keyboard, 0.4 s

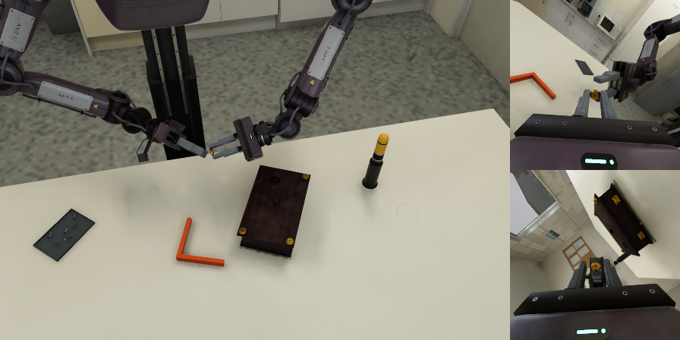R -154 900 814, 89 16 -44, 11 84 54, 32. L -114 896 815, -94 26 -20, -31 -49 82, 19. Base. Camera 1100, -1 77 64, 100 1 0

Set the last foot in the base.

R> a48 s3 i10 j20 L> d61 f2 w18 i6 l23 x19
